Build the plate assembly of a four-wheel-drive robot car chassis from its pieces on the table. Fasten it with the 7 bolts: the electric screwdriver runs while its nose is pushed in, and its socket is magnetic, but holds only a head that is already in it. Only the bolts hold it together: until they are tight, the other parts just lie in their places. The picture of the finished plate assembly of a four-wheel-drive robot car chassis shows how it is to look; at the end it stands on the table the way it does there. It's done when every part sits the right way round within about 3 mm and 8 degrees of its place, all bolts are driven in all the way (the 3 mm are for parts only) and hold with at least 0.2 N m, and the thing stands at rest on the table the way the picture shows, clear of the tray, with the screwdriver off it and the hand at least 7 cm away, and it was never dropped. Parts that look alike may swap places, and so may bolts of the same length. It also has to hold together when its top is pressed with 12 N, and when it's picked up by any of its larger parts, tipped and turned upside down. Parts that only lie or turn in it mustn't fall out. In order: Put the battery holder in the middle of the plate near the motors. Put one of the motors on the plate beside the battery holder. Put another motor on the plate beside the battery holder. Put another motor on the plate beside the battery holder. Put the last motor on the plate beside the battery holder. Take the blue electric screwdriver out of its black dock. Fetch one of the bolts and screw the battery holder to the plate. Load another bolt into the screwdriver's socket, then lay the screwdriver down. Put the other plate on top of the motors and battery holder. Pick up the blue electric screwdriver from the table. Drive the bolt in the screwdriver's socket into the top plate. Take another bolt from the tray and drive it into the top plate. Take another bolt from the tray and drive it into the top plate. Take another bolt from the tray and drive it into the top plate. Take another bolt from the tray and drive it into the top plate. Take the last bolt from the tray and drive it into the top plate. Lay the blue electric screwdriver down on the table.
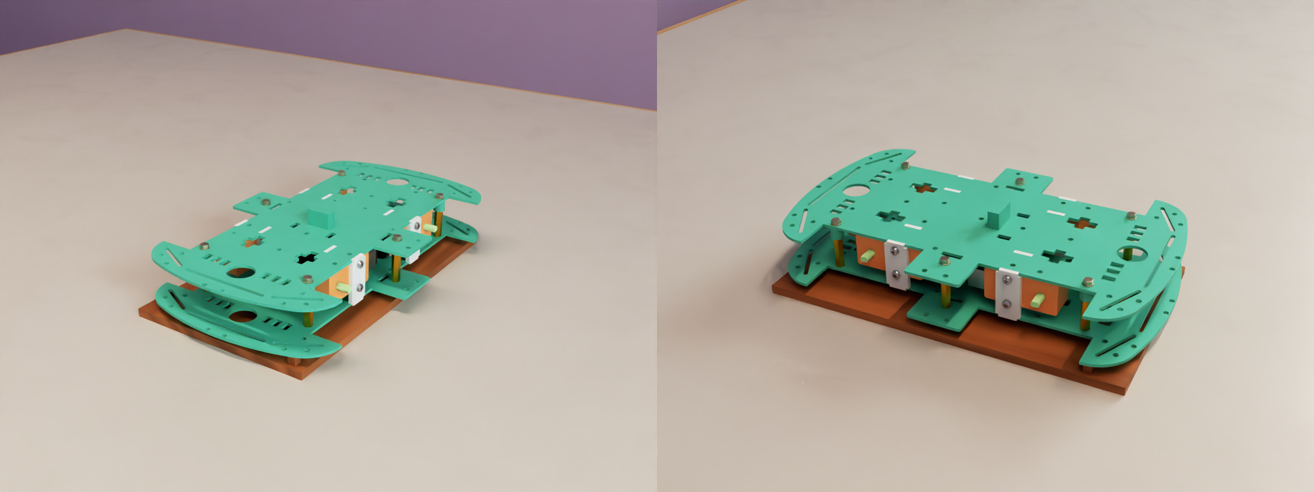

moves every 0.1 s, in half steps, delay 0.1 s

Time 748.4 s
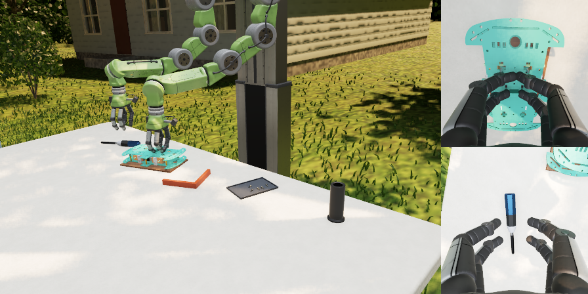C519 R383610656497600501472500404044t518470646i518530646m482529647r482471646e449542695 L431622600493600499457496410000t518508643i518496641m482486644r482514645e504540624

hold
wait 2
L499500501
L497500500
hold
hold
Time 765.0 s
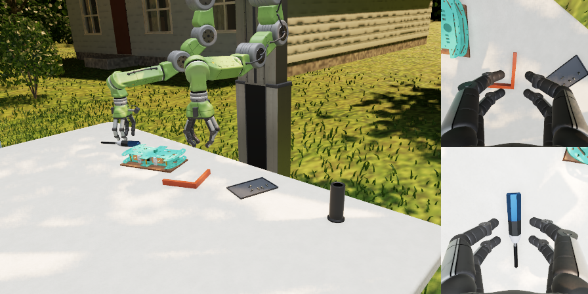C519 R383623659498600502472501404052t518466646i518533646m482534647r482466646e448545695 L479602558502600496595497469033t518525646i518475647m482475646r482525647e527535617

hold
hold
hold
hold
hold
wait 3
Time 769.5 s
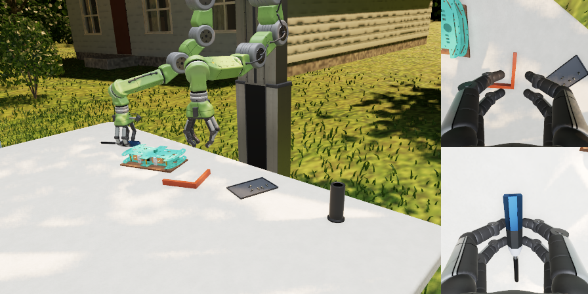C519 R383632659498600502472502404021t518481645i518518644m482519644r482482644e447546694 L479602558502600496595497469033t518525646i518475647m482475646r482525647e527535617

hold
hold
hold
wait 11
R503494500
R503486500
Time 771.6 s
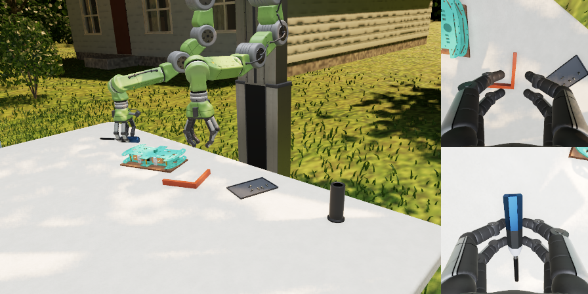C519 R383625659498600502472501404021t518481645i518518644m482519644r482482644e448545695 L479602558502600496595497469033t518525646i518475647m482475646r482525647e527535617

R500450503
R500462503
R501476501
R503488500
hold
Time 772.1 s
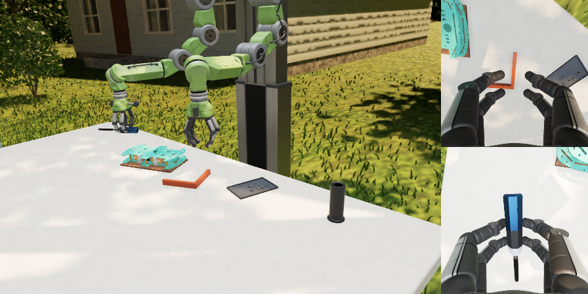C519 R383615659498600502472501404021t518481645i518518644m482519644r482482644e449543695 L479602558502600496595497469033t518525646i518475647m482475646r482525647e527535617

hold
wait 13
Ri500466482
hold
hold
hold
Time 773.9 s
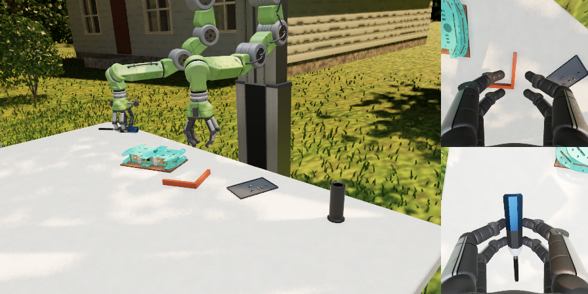C519 R383615659498600502472502404021t518481645i518518644m482519644r482482644e449543695 L479602558502600496595497469033t518525646i518475647m482475646r482525647e527535617

hold
hold
Rm500464480
hold
hold
hold
Rt500524489
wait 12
Rr500536479
hold
hold
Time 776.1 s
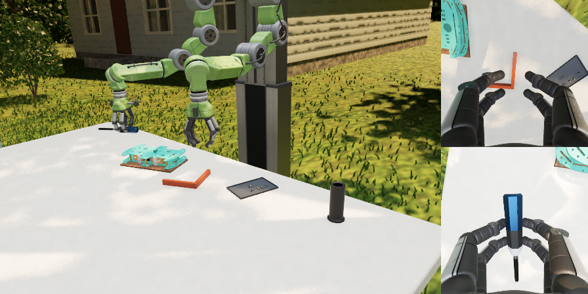C519 R383615659498600502472502404021t518481645i518518644m482519644r482482644e449543695 L479602558502600496595497469033t518525646i518475647m482475646r482525647e527535617

hold
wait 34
R509488495494504497500
R519474488486508494500
R531454477475516487500
R541438468465522483500
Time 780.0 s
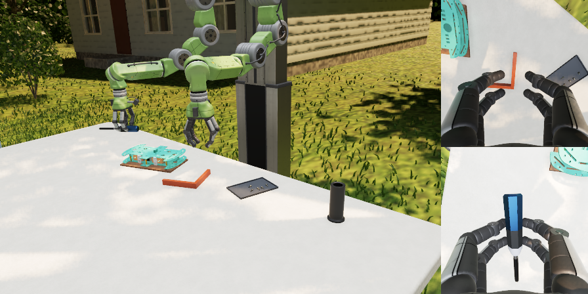C519 R385613657500600498470498405021t518481645i518518644m482519644r482482644e450542696 L479602558502600496595497469033t518525646i518475647m482475646r482525647e527535617

R550430460459528475500
R556430455455530471500
R559432449451530466500
R563438448449530462500
R566444448448530455500
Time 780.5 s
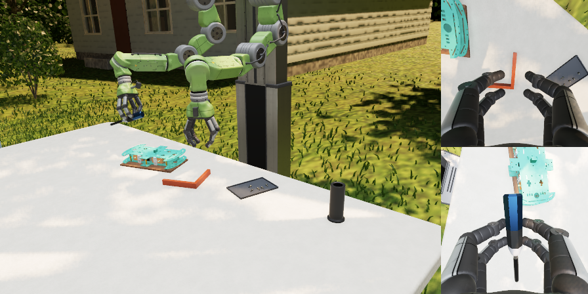C519 R398596646516591462446476420021t518481645i518518644m482519644r482482644e456539701 L479602558502600496595497469033t518525646i518475647m482475646r482525647e527535617

R569450448448528452500
R568458447449526449500
R569468442450522445500
R569476440450518442500
R570484437450516442500
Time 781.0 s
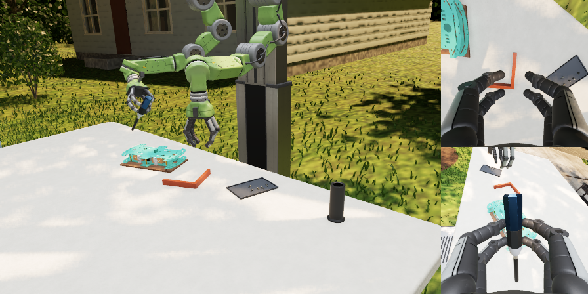C519 R414582631533555424419476447021t518481645i518518644m482519644r482482644e464539706 L479602558502600496595497469033t518525646i518475647m482475646r482525647e527535617

R567496439456512446500
R558506445461510451500
R542516460469506463500
R525524477480504478500
R512522492491502490500
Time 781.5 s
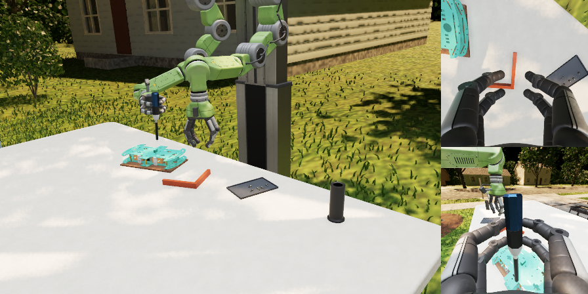C519 R428580617539509409408499460021t518481645i518518644m482519644r482482644e467544705 L479602558502600496595497469033t518525646i518475647m482475646r482525647e527535617

R506518497
hold
hold
R501498501
hold
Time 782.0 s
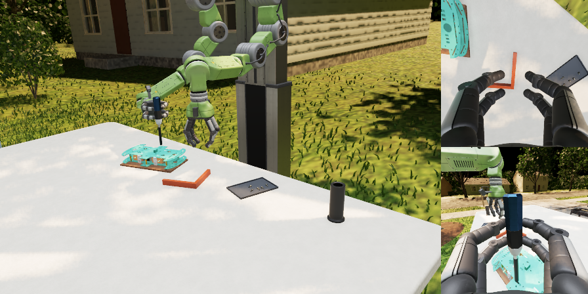C519 R430584615539504408408502461021t518481645i518518644m482519644r482482644e465546704 L479602558502600496595497469033t518525646i518475647m482475646r482525647e527535617

hold
hold
hold
hold
hold
hold
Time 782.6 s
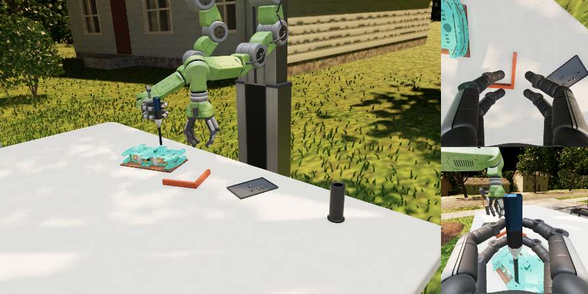C519 R430584615539504408408502461021t518481645i518518644m482519644r482482644e465546704 L479602558502600496595497469033t518525646i518475647m482475646r482525647e527535617

hold
R501498501499500499500
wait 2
Ri499466483
Ri499466483
hold
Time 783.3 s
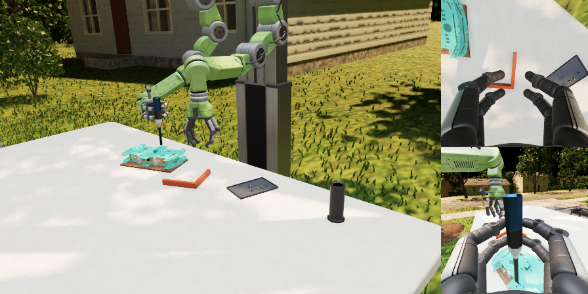C519 R430584615539503408408502461021t518481645i518518644m482519644r482482644e465546704 L479602558502600496595497469033t518525646i518475647m482475646r482525647e527535617

Ri499466482m499464479
Ri499466482m499464479r499536479
Ri499466482r499536479
Ri499466482r499536479
Ri499466482r499536479
Ri499466482r499536479
Ri499466482r499536479
Ri499466482r499536479
Ri499466482r499536479
Ri499466482r499536479
Ri499466482r499536479
Ri499466482r499536479
Ri499466482r499536479
Ri499466482m499464480r499536479
Ri499466482m499464480r499536479
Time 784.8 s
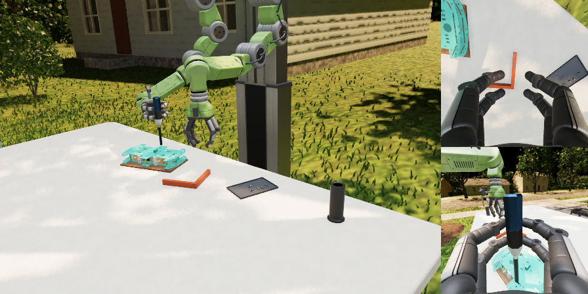C519 R430584615539503408408502461021t518481645i518518644m482519644r482482644e465546704 L479602558502600496595497469033t518525646i518475647m482475646r482525647e527535617

Ri499466482r499536479
Ri499466482r499536479
Ri499466482r499536479
Rt501523490i499466482r499536479
Ri499466482r499536479
Ri499466482r499536479
Ri499466482m499464480r499537479
Ri499466482m499464480r499537479
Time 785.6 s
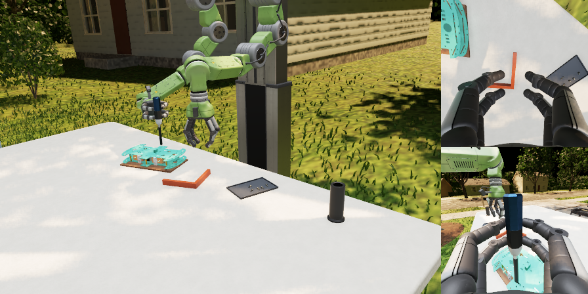C519 R430584615539503408408502461021t519481645i518518644m482519644r482482644e465546704 L479602558502600496595497469033t518525646i518475647m482475646r482525647e527535617

Ri499466482r499537479
Ri499465482
hold
hold
hold
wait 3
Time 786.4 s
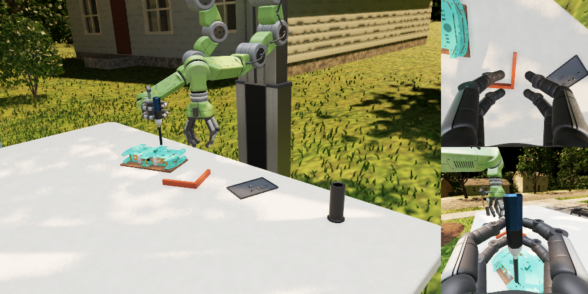C519 R430584615539503408408502461021t519481645i518518645m482519644r482482644e465546704 L479602558502600496595497469033t518525646i518475647m482475646r482525647e527535617

hold
R501498504
R501500510
R501502513
R501504510
hold
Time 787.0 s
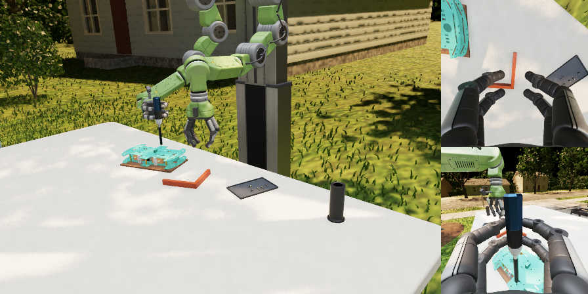C519 R429585617539503408408502461021t519481645i518518645m482519644r482482644e465546704 L479602558502600496595497469033t518525646i518475647m482475646r482525647e527535617

R501502501i500465481
hold
R501502501
R501502501
R501504501
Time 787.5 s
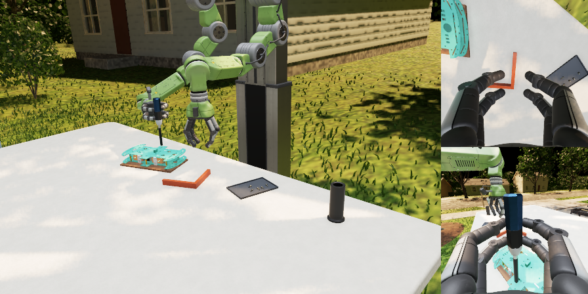C519 R429586617539503408408502461021t519481645i518518644m482519644r482482644e464546704 L479602558502600496595497469033t518525646i518475647m482475646r482525647e527535617

R501506501
hold
hold
R504504502500500500500
hold
Rt499523489
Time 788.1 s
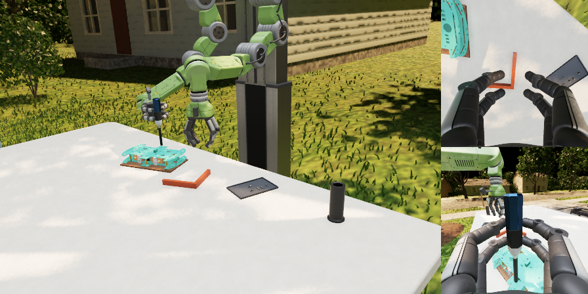C519 R429586617539502408408502461021t519481645i518518645m482519644r482482644e464546704 L479602558502600496595497469033t518525646i518475647m482475646r482525647e527535617

hold
Rr500537479
R501502501
R501500501
R503496503
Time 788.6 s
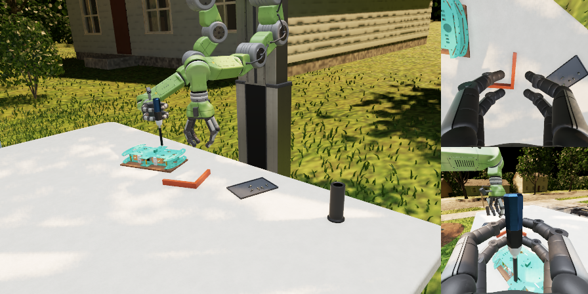C519 R429586617539502408408502461021t518481645i518518644m482518644r482482644e464547704 L479602558502600496595497469033t518525646i518475647m482475646r482525647e527535617

R503494503
R503494503
R500494503
hold
hold
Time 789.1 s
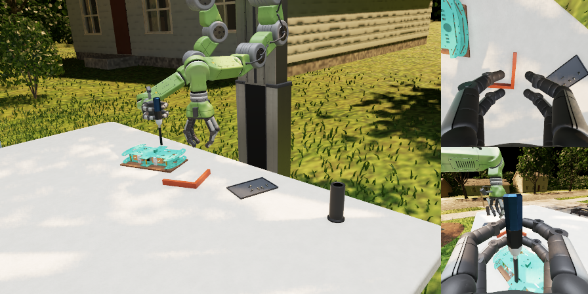C519 R429585617539503408408502461021t518481645i518518644m482519644r482482644e465546704 L479602558502600496595497469033t518525646i518475647m482475646r482525647e527535617

R501500501
hold
R503502500
R503504500
R504506502
hold
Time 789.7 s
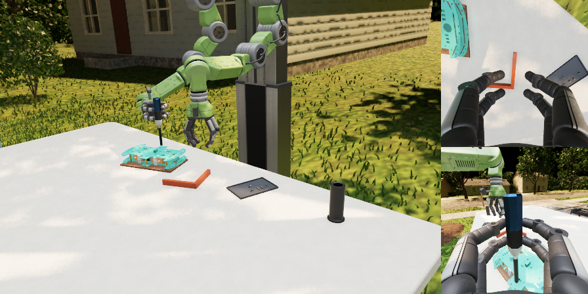C519 R429586617539503408408502461021t518481645i518518644m482518644r482482644e464546704 L479602558502600496595497469033t518525646i518475647m482475646r482525647e527534617

hold
hold
hold
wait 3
R503504503
R501504504
